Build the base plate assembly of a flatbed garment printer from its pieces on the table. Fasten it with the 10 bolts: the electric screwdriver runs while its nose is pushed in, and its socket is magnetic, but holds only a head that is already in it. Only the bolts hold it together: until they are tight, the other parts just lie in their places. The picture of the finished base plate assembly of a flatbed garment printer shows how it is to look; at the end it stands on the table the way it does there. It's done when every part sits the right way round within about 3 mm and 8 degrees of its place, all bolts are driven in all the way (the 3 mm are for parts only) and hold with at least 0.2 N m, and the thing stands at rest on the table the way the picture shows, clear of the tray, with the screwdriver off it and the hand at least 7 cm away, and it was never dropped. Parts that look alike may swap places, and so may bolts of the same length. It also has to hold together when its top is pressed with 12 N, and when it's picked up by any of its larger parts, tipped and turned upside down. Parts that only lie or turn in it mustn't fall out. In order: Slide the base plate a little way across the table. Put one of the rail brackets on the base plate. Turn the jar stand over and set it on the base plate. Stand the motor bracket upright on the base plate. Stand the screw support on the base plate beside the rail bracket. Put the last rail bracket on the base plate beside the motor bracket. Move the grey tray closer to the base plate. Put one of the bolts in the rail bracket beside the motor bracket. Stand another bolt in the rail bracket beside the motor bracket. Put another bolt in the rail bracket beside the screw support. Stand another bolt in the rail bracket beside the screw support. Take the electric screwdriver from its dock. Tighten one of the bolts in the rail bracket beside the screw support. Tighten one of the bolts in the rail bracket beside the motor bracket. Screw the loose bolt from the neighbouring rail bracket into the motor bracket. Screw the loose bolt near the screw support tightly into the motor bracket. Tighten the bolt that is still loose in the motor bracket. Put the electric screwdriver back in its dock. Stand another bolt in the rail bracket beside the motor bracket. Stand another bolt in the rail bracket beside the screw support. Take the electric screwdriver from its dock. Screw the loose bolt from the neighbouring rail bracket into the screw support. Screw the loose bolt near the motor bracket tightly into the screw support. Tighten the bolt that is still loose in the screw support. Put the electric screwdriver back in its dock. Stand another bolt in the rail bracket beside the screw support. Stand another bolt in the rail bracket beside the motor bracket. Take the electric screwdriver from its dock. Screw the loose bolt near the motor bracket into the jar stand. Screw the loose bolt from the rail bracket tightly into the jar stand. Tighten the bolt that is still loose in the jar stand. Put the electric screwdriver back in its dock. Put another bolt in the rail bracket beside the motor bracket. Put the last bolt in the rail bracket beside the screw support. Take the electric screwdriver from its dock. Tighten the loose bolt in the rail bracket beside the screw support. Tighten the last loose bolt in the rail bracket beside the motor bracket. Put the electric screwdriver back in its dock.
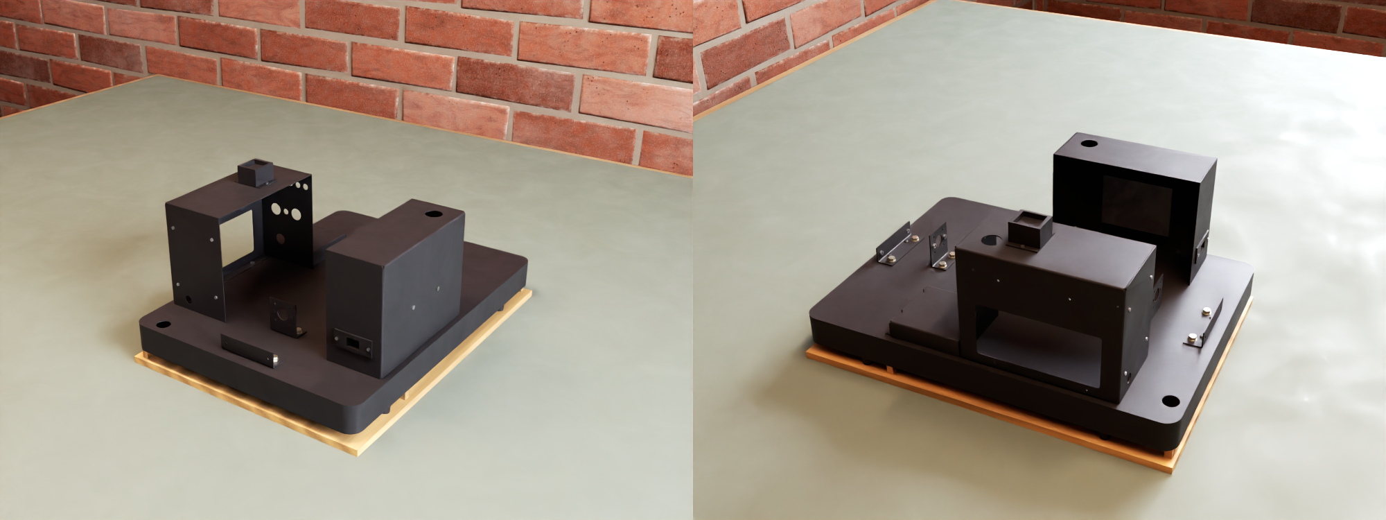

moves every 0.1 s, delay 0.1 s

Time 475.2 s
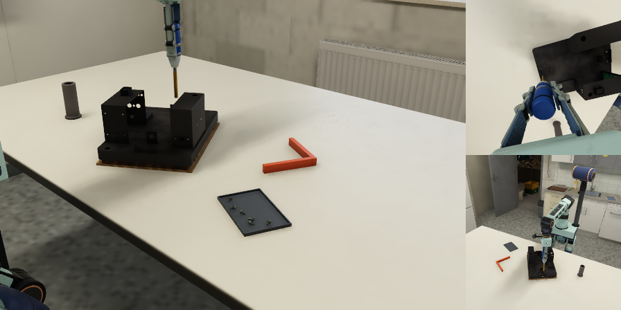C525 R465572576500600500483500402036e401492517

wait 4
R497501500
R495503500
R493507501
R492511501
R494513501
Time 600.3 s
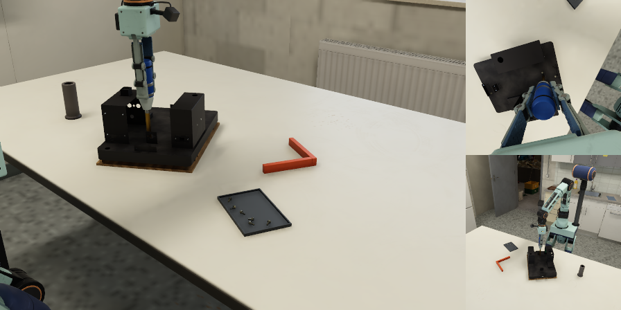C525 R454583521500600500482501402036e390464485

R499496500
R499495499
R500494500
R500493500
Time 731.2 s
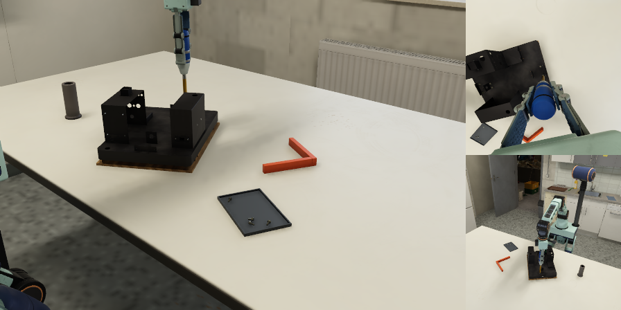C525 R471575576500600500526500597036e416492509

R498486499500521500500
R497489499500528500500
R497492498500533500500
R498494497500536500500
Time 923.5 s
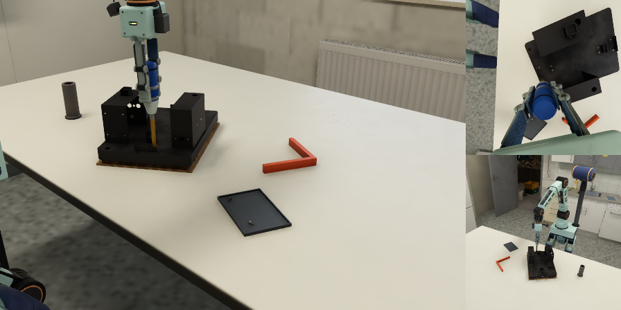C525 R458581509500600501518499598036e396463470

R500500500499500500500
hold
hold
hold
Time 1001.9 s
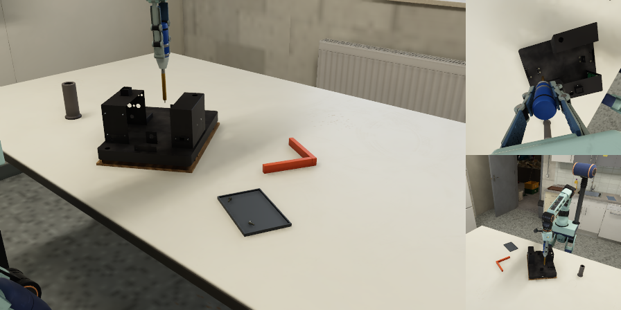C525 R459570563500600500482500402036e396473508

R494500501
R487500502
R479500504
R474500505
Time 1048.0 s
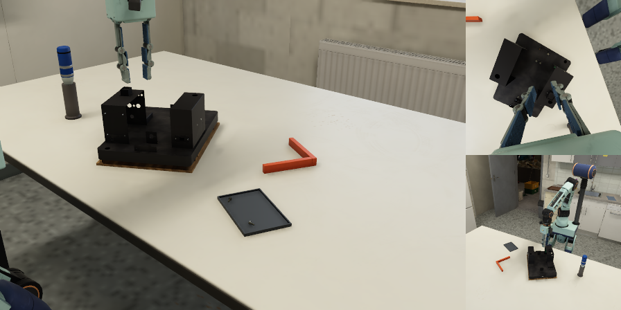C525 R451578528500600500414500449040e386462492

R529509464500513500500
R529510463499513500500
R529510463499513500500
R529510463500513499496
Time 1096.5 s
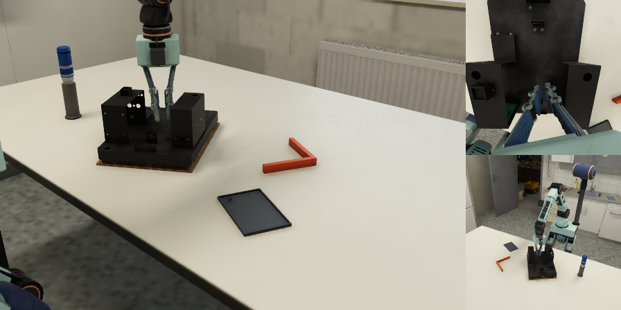C525 R461602530500600500599500513012e415472487

R500501498500481500500
R500501497500477500500
R500501498500475500500
R501501497500474500500
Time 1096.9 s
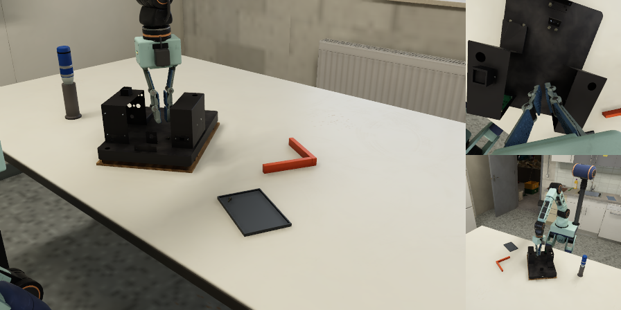C525 R461603529500600500588500548012e417472484

R501502497500475500500
R501502496500477500500
R501504496500481500500
R502505496501485500500
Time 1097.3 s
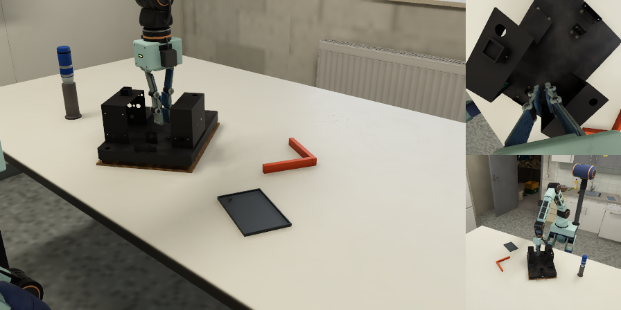C525 R462603528501600500569500573012e419472481

R503506496500490500500
R502507496500496500500
R501506497
R501504498500500500500
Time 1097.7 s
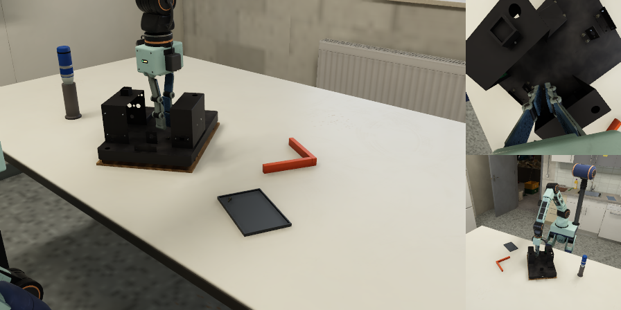C525 R463606526500600501559499581012e421474480

R502501499
R501500500
hold
hold
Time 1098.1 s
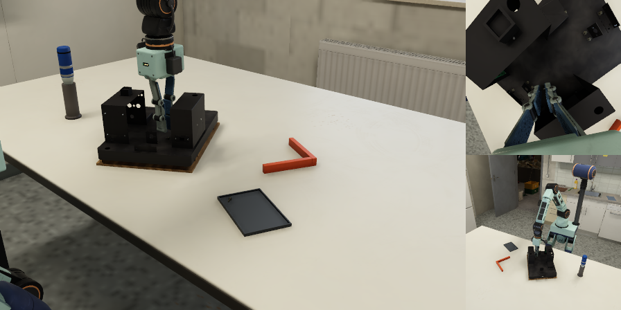C525 R463607526500600500559499581012e422474480

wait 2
R500503500
R500507500
R500511500
R500513499
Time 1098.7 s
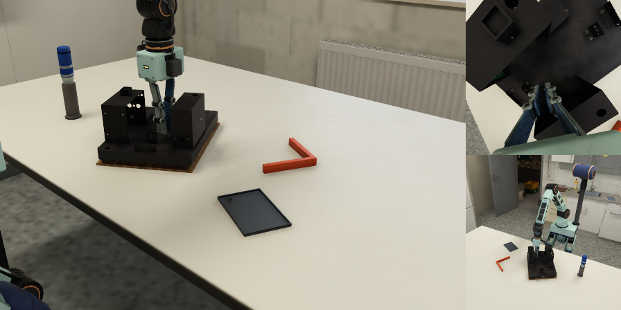C525 R463610526500600500559499581012e423475481

R500511499
R500507500
hold
hold
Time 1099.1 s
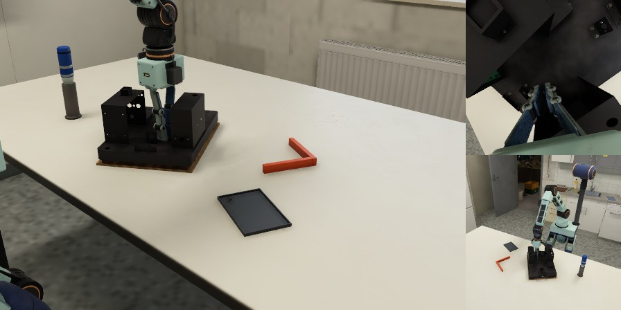C525 R463613526501600500559499581012e424477482

R500502500
hold
hold
R500502500500500500496
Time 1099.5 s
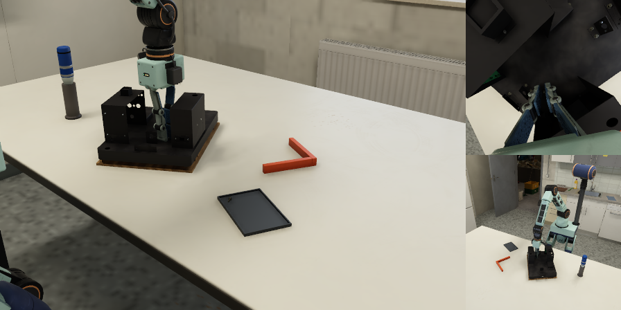C525 R463613526500600500559499581012e424477482

hold
hold
R500501500500500500497
hold
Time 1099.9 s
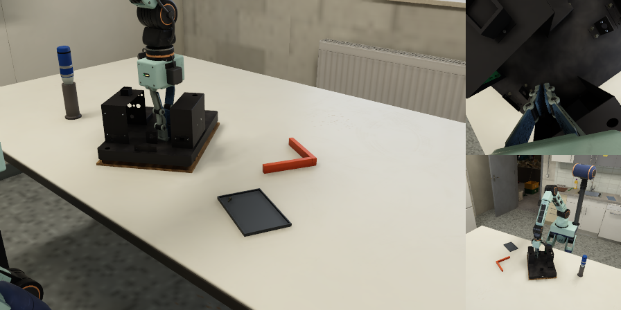C525 R463613526500600500559499581007e424477483

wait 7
R500500500
R500498500
R500494501
R500491501
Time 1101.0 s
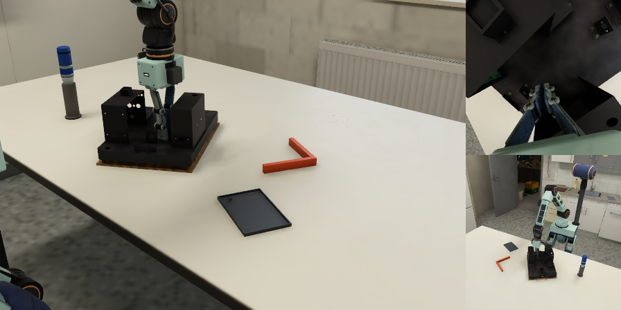C525 R463611526500600500559499581006e424476482

R500488500
R500484500
R499480500
R500476501
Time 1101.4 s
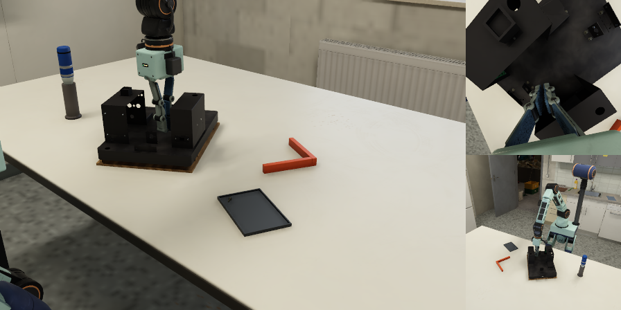C525 R463605526501600500559499581006e421473480

R500471502
R500468503
R499469503
R499472503
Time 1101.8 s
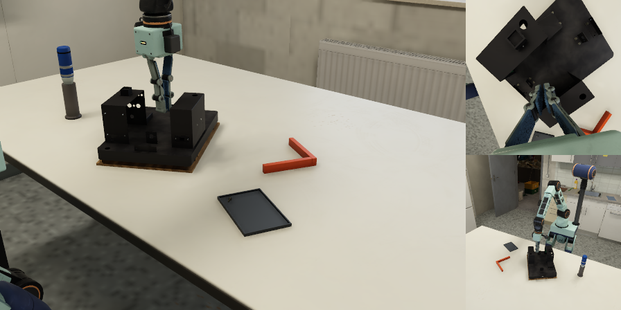C525 R463591527501600501559499581006e415468476

R499478502
R499485500
R500491500
hold
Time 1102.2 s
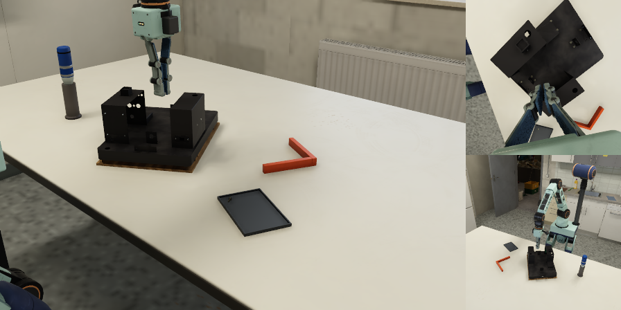C525 R462584527501600500559499581006e411465474

hold
hold
hold
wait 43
R500500500500502500500
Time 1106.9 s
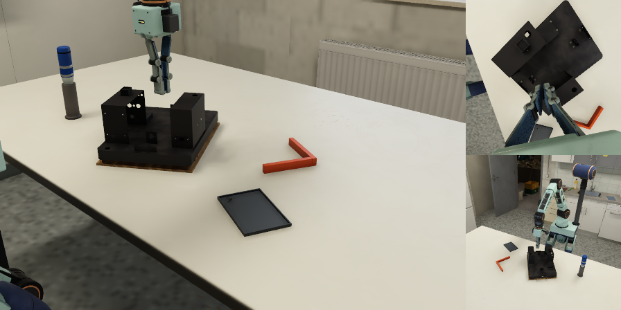C525 R463584527501600500559499581006e411466474

R500500500500505500500
R502500501500512500500
R504500502500519500500
R505500503500526500500
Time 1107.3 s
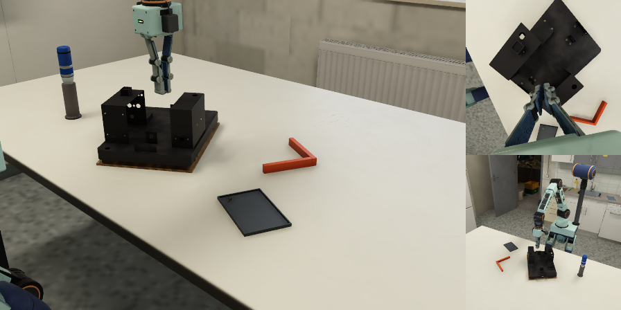C525 R464584528501600500576499565006e411466475

R506500503500531500500
R507500503500534500500
R508501502500536500500
R507501501500536500500
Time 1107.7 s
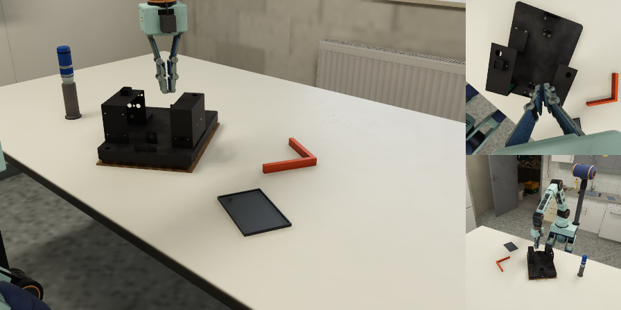C525 R466584529501600500597499525006e411467479

R507500502500536500500
R508499501500536500500
R508499500500536500500
R507499500500536500500
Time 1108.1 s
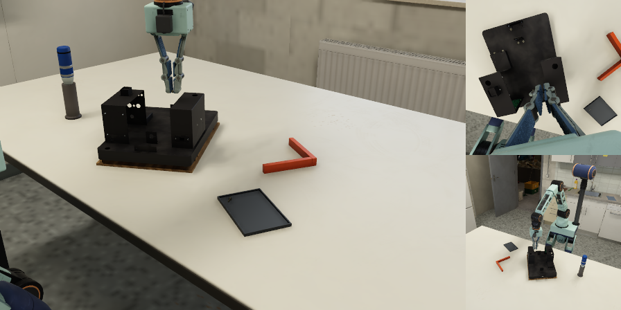C525 R470584529500600500596500471006e411468482

R507500500500536500500
R507500499500535499500
R507500499500535499500
R506500499500536500500
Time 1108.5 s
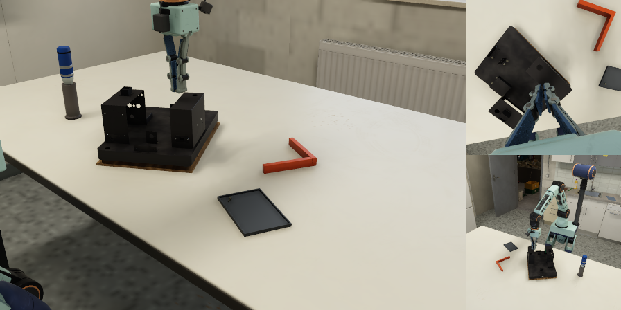C525 R473584529501600500566499425006e411469486

R506500499500536500500
R506500498500536500500
R505500498500536500500
R505501498500536500500
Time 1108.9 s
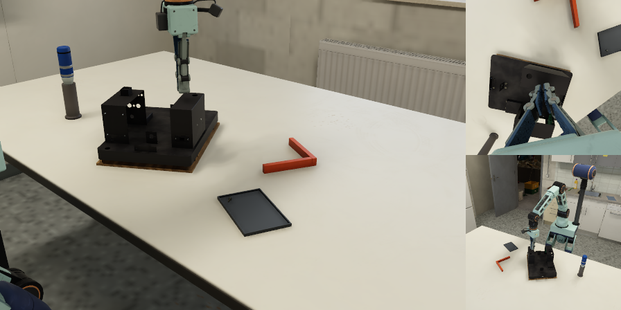C525 R475584528500600500517500401006e410470489

R505500498500536500500
R504500499500536500500
R504501499500535500500
R504502499500532499500
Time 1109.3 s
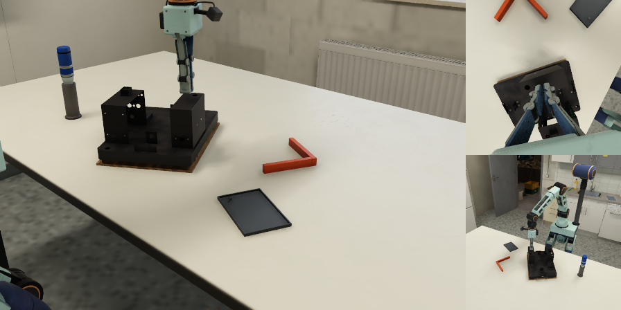C525 R477584528500600500463500407006e409472492

R503502499500527499500
R501501499500521500500
R501501500500513500500
R501501500500507500500
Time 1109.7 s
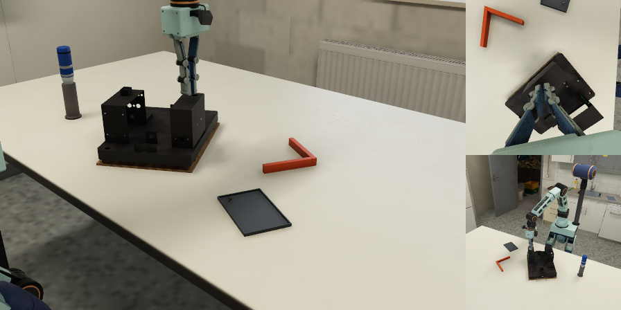C525 R478585528501600500435500424006e409472494

hold
hold
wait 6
R500501499
R500503499
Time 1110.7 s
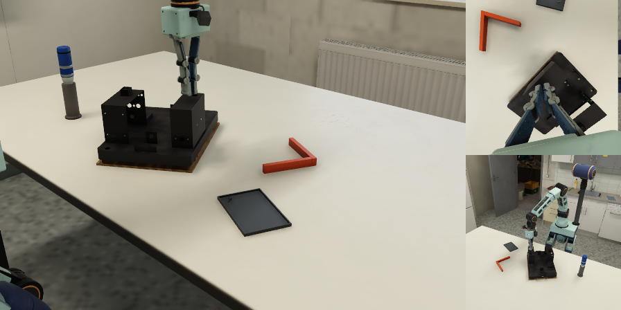C525 R478585527501600500434500425006e409473494

R500506499
R500509500
R500509500
R500506500
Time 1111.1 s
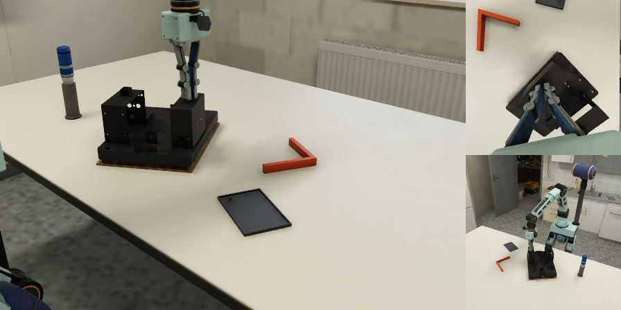C525 R478589527500600500434500425006e410474495

R500503501
hold
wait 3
R500501500500500500506
hold
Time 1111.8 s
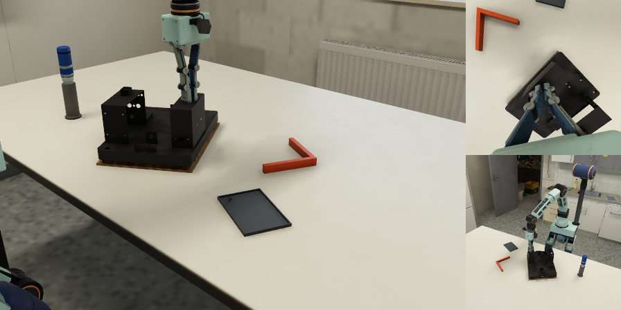C525 R478589527501600500434500425007e410474496

hold
hold
hold
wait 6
R500500500
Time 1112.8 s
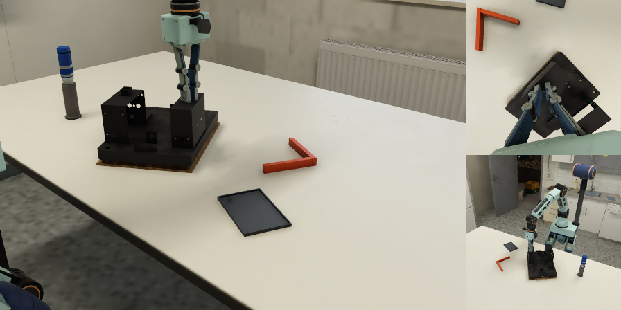C525 R478589527500600500434500425012e410474496

R500498500
R500496500498500498500
R500494500496500495500
R498494502493500492503
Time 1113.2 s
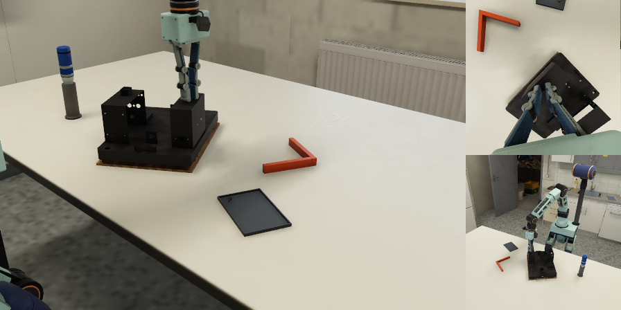C525 R478587527504600497434500425012e408473496

R497495502490500489500
R497497503487500486497
R497498503485500483500
R496500504483499481493
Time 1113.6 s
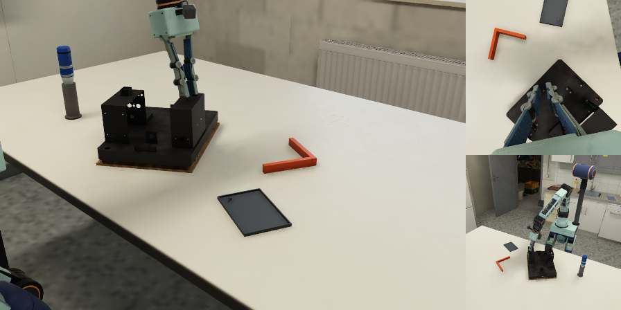C525 R477586528523595480434500425008e396473504

R496500504483499481500
R496501504483500481500e460526540
R496501503483500481500
R496501504483499481500
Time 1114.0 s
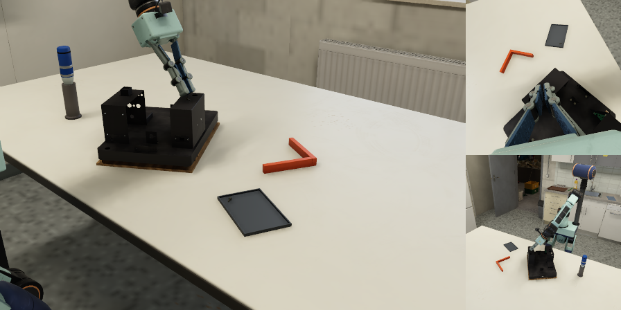C525 R475586530548577458434500424007e379484520

R496501503484499481503
R496502503484500481493
R496502503484500481500
R497502503485499483500
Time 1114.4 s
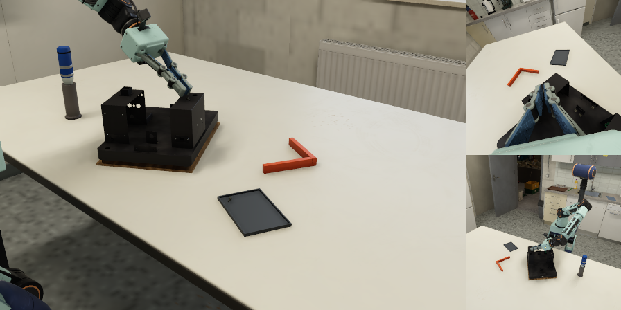C525 R473586532566549443435500424000e365503534

R498502502487499485500
R498502501491500489500
R499502501494500493500
hold
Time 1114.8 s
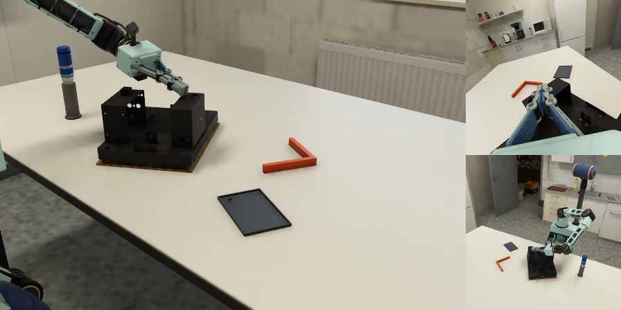C525 R472587532574527438435500424000e358518539

R500501500499500499500
hold
hold
hold
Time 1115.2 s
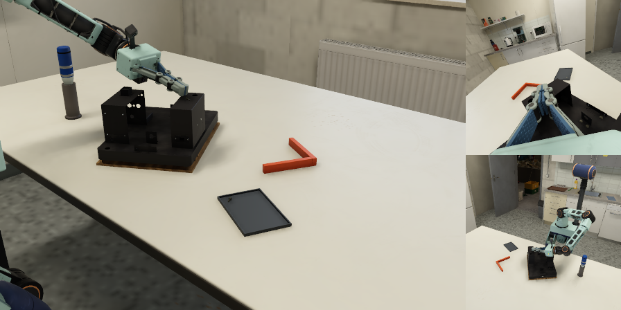C525 R472587532574527438435500424000e358520539

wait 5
R500501500
R500503499
R501504499
R502505498
R502504498
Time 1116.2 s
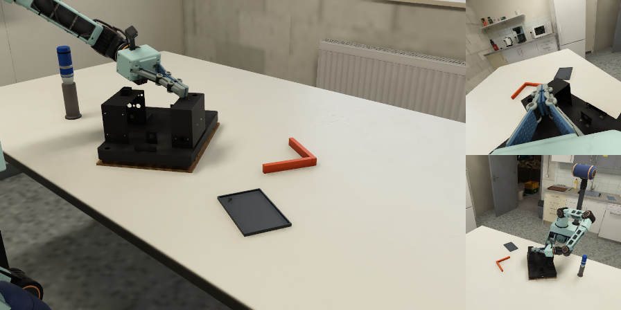C525 R473589532574527438435500424000e358521540

R502502498
R502500499
hold
R501500499
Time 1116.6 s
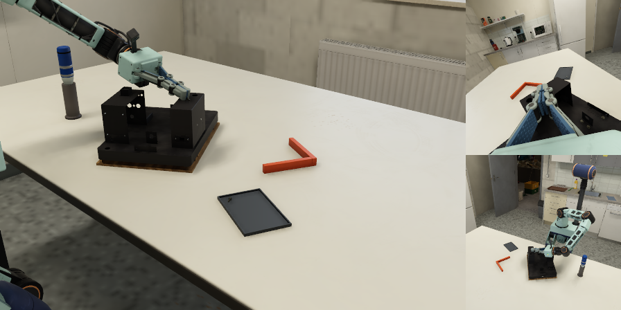C525 R474589531574527438435500424000e359521540

hold
hold
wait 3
R499499501
R498498502
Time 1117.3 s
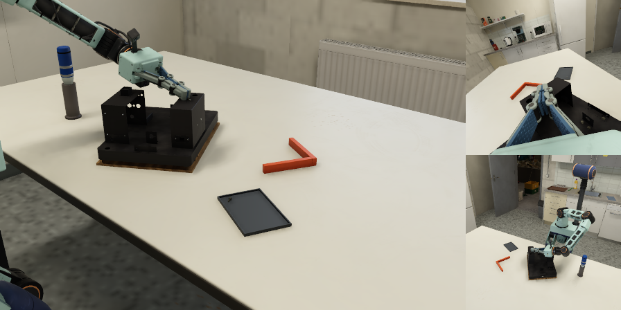C525 R474589531574527438435500424000e359521540

hold
R500500501500500500514
R500500500500500500513
hold
